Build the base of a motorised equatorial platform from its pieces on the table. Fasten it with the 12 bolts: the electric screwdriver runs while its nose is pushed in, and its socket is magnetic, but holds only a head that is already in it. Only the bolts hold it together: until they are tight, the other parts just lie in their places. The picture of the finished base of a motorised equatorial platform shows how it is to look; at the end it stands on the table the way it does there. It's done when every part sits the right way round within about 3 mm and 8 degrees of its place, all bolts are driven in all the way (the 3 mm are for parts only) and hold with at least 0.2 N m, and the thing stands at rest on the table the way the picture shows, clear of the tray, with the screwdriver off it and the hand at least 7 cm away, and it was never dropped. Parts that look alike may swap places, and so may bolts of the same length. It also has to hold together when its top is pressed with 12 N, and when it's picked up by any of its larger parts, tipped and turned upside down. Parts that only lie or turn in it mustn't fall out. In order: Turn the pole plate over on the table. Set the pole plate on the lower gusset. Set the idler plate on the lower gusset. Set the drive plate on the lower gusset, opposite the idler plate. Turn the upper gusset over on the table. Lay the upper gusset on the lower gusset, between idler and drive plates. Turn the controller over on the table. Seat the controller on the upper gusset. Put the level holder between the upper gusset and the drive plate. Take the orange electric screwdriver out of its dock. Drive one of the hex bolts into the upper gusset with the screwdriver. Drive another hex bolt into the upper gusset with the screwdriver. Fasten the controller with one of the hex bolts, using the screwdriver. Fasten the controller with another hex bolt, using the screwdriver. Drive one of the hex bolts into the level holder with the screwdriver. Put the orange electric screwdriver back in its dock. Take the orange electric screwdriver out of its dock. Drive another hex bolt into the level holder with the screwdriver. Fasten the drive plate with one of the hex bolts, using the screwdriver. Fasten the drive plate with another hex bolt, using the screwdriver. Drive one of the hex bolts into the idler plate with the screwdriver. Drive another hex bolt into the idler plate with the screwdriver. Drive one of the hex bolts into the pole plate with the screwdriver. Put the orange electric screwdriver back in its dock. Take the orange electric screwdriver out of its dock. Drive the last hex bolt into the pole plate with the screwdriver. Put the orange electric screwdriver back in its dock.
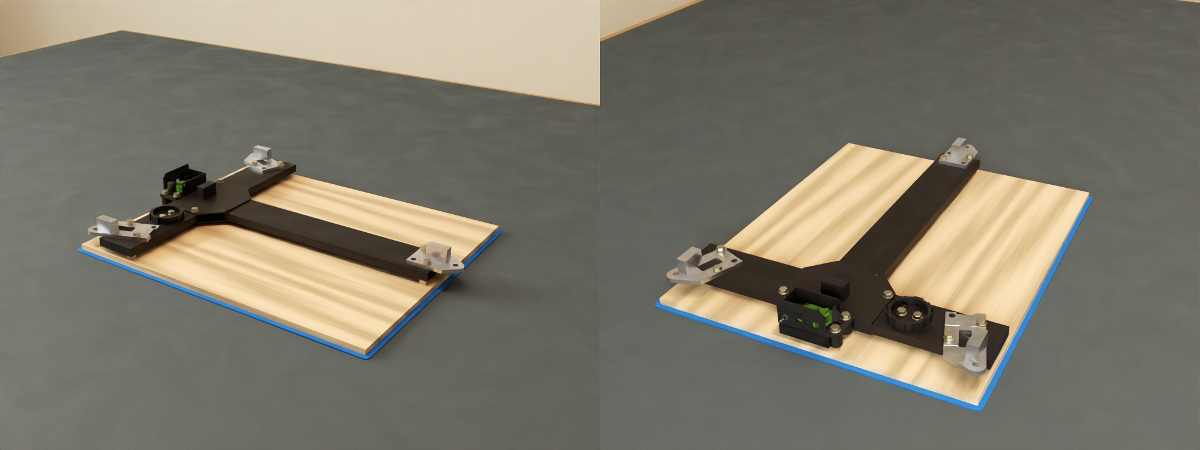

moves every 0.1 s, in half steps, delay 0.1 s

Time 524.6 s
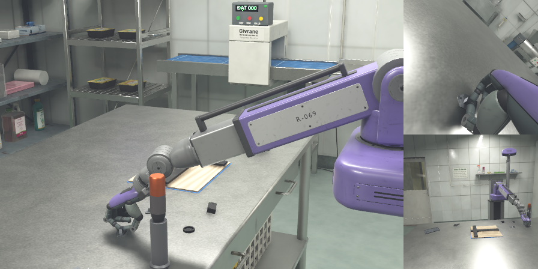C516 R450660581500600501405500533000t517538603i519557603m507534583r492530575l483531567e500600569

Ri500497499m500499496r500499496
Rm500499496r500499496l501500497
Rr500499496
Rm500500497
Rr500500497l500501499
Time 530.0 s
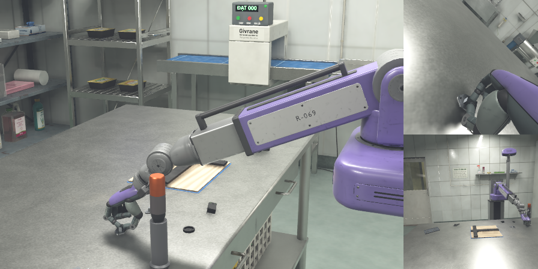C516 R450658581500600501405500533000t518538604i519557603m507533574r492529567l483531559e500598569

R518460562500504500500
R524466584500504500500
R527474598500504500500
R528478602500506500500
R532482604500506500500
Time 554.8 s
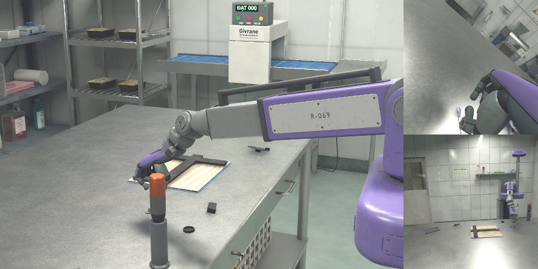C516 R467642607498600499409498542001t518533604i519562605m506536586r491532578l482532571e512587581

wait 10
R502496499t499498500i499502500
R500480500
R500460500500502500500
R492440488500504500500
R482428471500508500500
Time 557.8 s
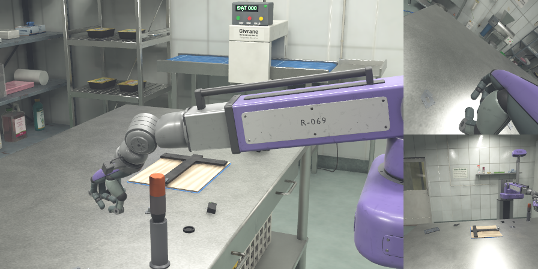C516 R449628536500600501425500567003t517532604i518564605m506536586r491532578l482532571e497574515

R505578469500508500500
R502568490497506499500
R501550497
R501526502
R501506502500500500500
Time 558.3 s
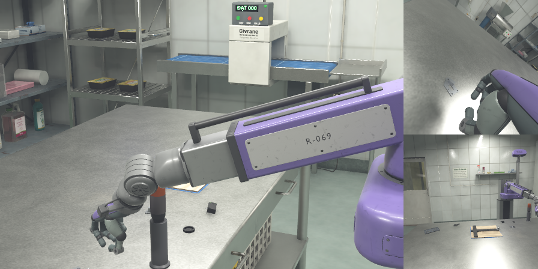C516 R450646528501600500430500572003t517532604i518564605m506536586r491532578l482532571e496588507

hold
hold
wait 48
R496500502
R486506502
R469516506
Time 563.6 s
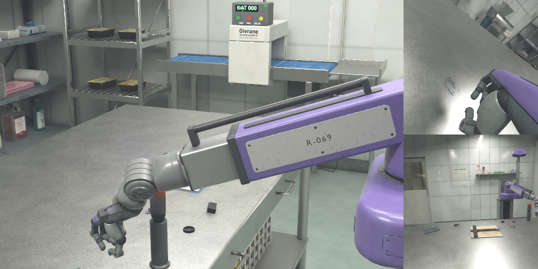C516 R449647528501600500430500572003t517532604i518564605m506536586r491532578l482532571e495589507

R451526510498500501500
R439532511
R437532512497500499500
R450530511
R472528507
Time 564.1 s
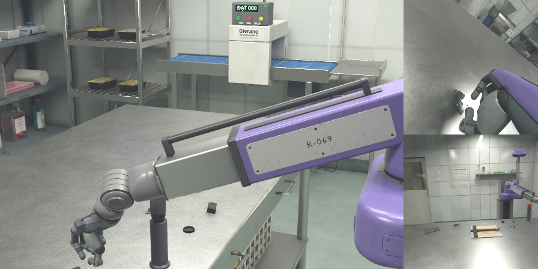C516 R436654530502600499430502572003t517532604i518564605m506536586r491532578l482532571e481596509

R492524502
R500516500
R500508500
hold
R503498501
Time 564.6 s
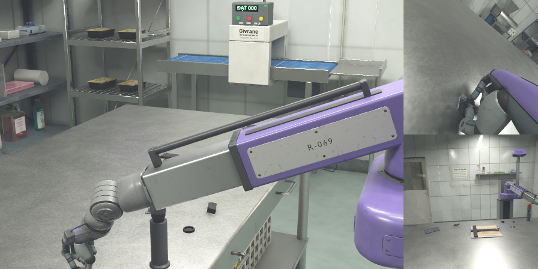C516 R432660530502600499430502572003t517532604i518564605m506536586r491532578l482532571e477601510

hold
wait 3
Rt501503500i501496499
Rt501505500i501495499
R502496499
Rt500503500i500496499
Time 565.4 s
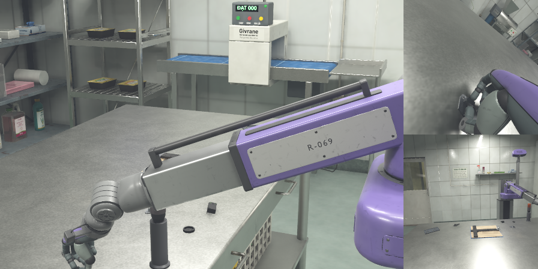C516 R432660531501600499430502572000t518534604i519561604m506536586r491532578l482532571e477601510

Ri500496499
Rt500502500i501496499
Rt500498500i500499500
Rt500501498i500498499m500499498r500499497l501500498
Rt500502498m500498496r500499496l501499496
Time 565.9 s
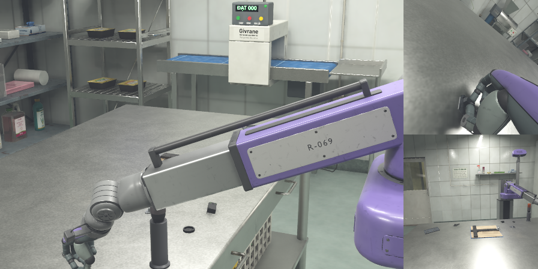C516 R432660530501600499430502572000t518536604i519557604m506536586r491532578l482532571e477601510

Rt501504498i501497498m500498496r500499496
Ri501497498m500498496r500499496l501499496
Rt500503499i501496498m500498496r500499496l501499496
Rm500499496r500499496
Rm500499496r500499496l501500497
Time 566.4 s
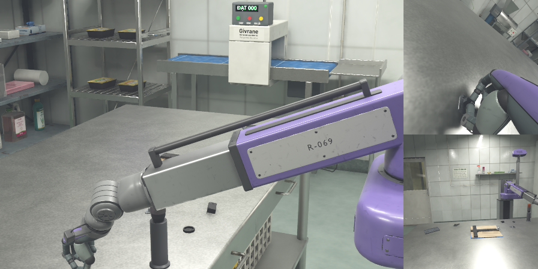C516 R432660530501600499430502572000t518538603i520556603m506533581r492530573l483531565e477601510

Rm500500497r500499496
Rm500500497r500500496l501500498
Rm500500497
Rr500500497
hold
Rl500501500
hold
hold
hold
hold
hold
hold
hold
hold
hold
hold
hold
hold
Rt501503499
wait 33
R501494502
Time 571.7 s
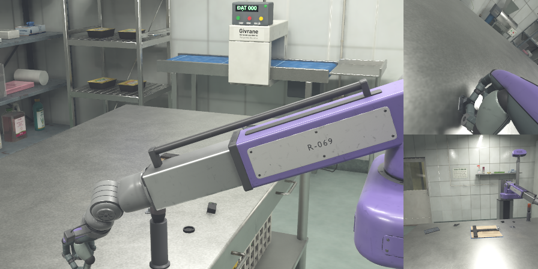C516 R432660530501600499430502572000t518538604i520556603m506533574r492529567l483531560e477601510

R501484502
R503470501t501503498
R503454501i500497498
R501436502
R501418502
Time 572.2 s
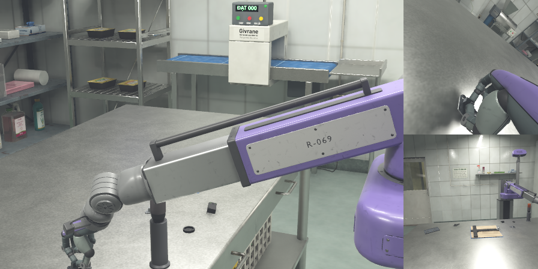C516 R432654530501600499430502572000t518538604i519556603m506533574r492529567l483531560e477596510

R501410502
R503410501
R503422501
R503442501
R503462501
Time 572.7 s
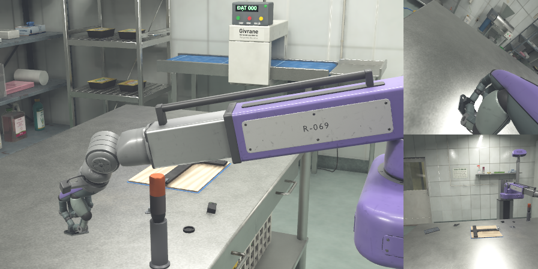C516 R432632531501600499430502572000t519538604i519556603m506533574r492529567l483531560e478577510

R503480501
hold
hold
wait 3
B502496500
B505488500
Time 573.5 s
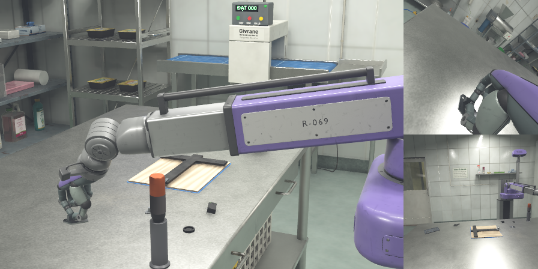C516 R432627531501600499430502572000t519538604i519556603m506533574r492529567l483531560e478573510

B509478500
B513468500
B517459499
B519452499
B522446499
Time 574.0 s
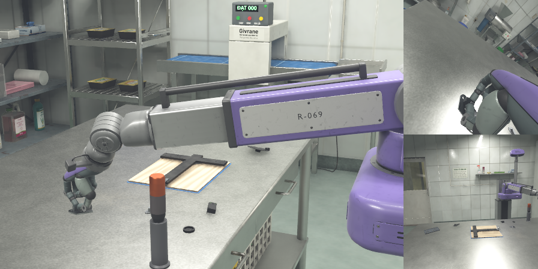C516 R432627546501600499430502572000t519538604i519556603m506533574r492529567l483531560e479573525

B524442499
Rt500503498 B524440500
B525439500
B524441499
B523444499
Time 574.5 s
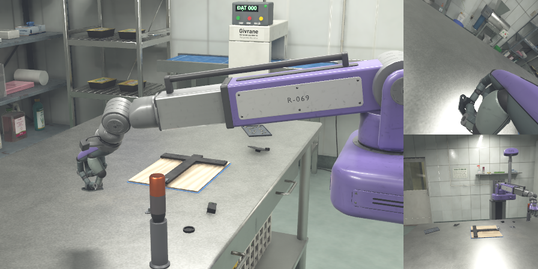C516 R433627580501600499430502572000t519538604i519556603m506533574r492529567l483531560e479573560

B521449499
B518455499
R502498499 B515463500
B511473500
B507483500
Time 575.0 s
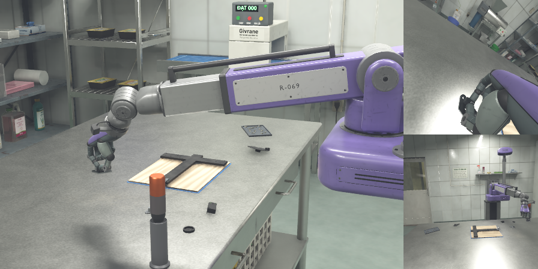C516 R433628610501600498431502572000t518538604i519556603m506533574r492529567l483531560e479573589

B503492500
hold
hold
hold
hold
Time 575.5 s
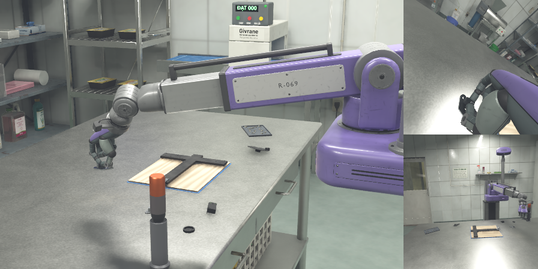C516 R433627614501600499431502572000t518538604i519556603m506533574r492529567l483531560e479573594

hold
hold
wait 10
R504498505500502500500
R512500512500510500500
R521502521500518500500
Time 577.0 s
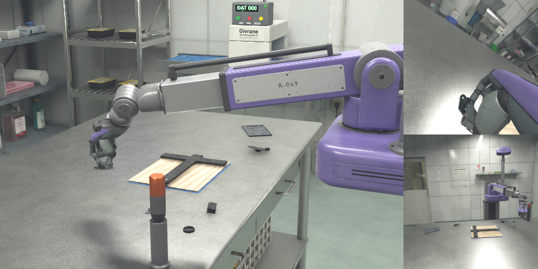C516 R434628615501600499432502573000t518538604i519556603m506533574r492529567l483531560e479573594

R532504531500526500500
R540506538500534500500
R545508543500538500500
R543508544502538499500
R543508544502538499500
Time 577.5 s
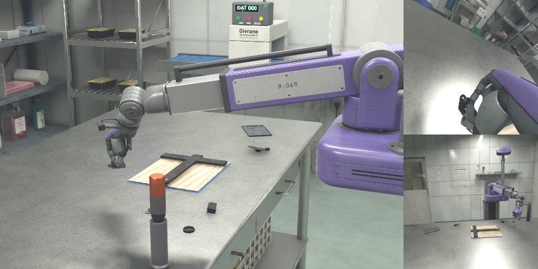C516 R443630624501600498455502589000t518538604i519556603m506533574r492529567l483531560e483575596

R542506542502538499500
R542504542501538497500
R543504544499538498500
R544506546500538500500
R546506545502538499500t499503498
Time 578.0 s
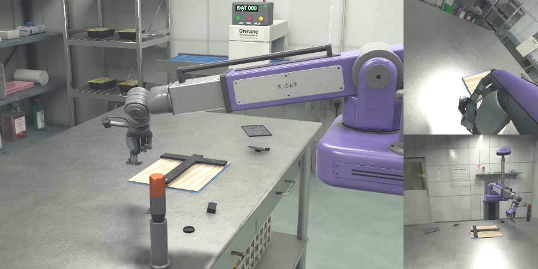C516 R454632635501600498489502599000t518538604i519556603m506533574r492529567l483531560e485576602

R545506543501538497500
R544508541501538497500
R546508545502538499500i501496498
R546508545500538500500
R543506544499538498500
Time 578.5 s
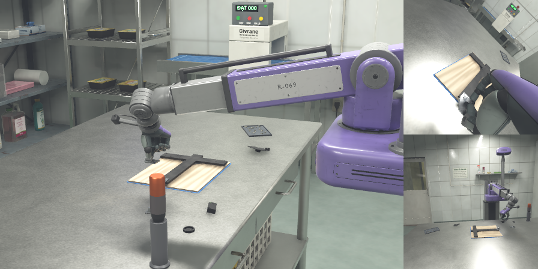C516 R466634647500600499524501597000t517538603i519556603m506533574r492529567l483531560e486579611

R540506543501538497500
R543506544502538499500
R543506544500538500500
R543506544499538498500
R541506545499538498500
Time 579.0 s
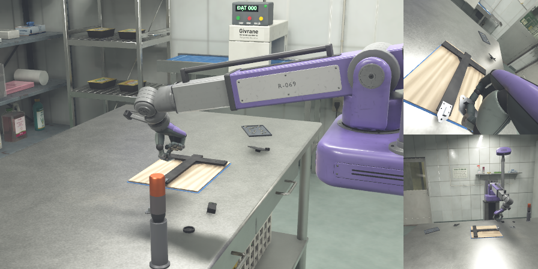C516 R477636659500600499557501582000t517538603i520556603m506533574r492529567l483531560e487581623

R541506545502538499500t501502499
R541508545502538499500
R542508542499538498500
R544508541499538498500
R545506543502538499500
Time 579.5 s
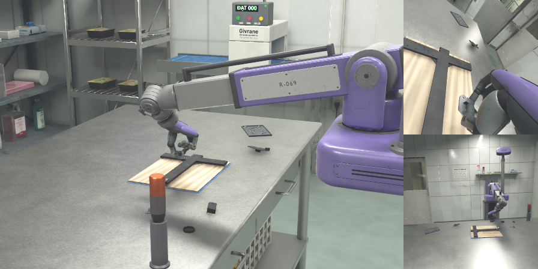C516 R488638670500600498582500557000t518538604i520556603m506533574r492529567l483531560e488583638

R544508541502538499500
R542508542500538500500
R543508544499538498500
R545508543499538498500t500503498
R542508542500538500500
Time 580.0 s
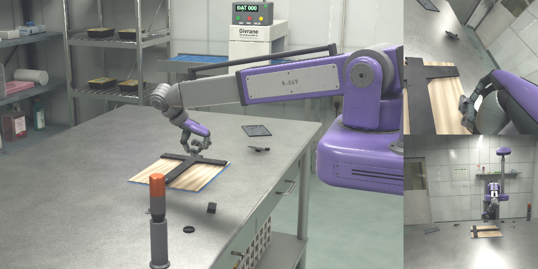C516 R499641682501600499597500525000t518538604i520556603m506533574r492529567l483531560e492585655

R540508543500538500500
R540508543500536500500
R541508545501536497500
R543508544501538497500
R541508545500538500500
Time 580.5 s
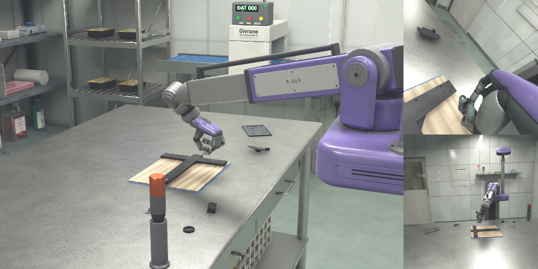C516 R510644694501600499599499490000t518538604i520556603m506533574r492529567l483531560e498588674

R539512541500536500500
R539516539500538500500
R535520536500534500500
R526524527500526500500
R517526516502518499500
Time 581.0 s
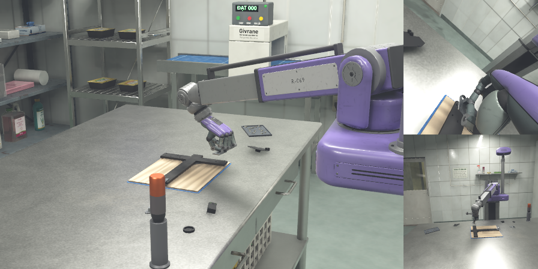C516 R520648704501600499591499458000t518538604i520556603m506533574r492529567l483531560e507592692

R508526507
R504522503500502500500
R500512500
hold
hold
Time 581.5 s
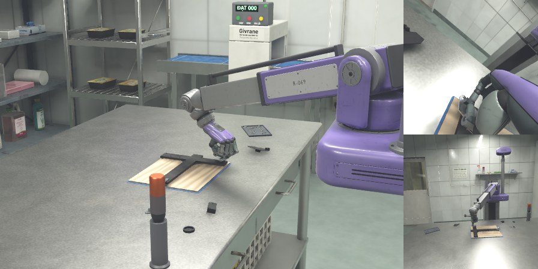C516 R521654706501600499588499452000t518538604i520556603m506533574r492529567l483531560e509598697

hold
hold
hold
hold
R502498499
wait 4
Ri500497498
hold
hold
hold
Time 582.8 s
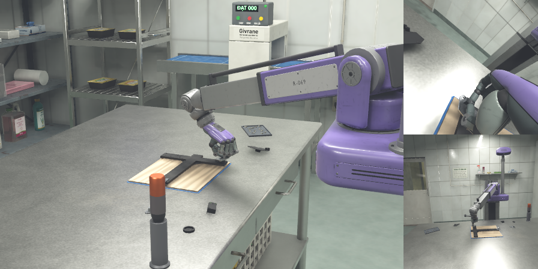C516 R521654706501600499588499452000t518538604i519556603m506533574r492529567l483531560e509597697

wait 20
R500500500
R497500499
R499500498
R501502497
R503502496
hold
